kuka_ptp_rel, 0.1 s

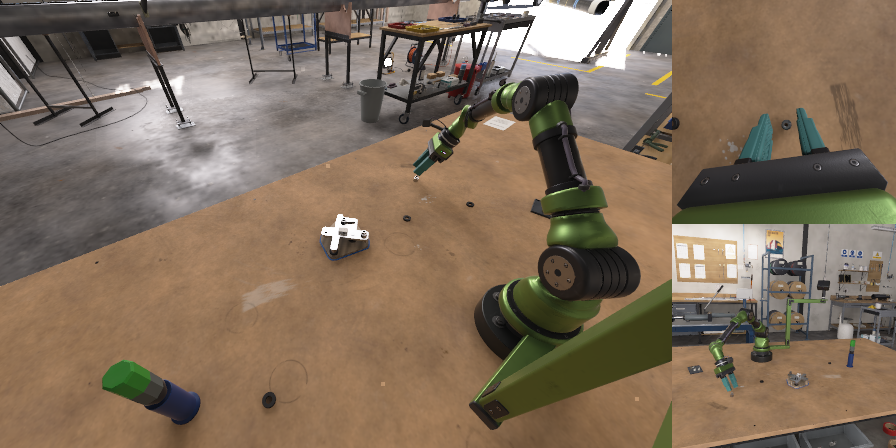R joints 32 51 -9 72 24 71 56, 504 -252 56, 37 34 -86, 69 -73 0, 36. Camera 46 452 550, 57 -42 -70, -59 -80 0

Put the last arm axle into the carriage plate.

PTP_REL {A1 0.02, A2 0.19, A3 0.05, A4 0.03, A5 0.14, A6 -0.23, A7 -0.08}
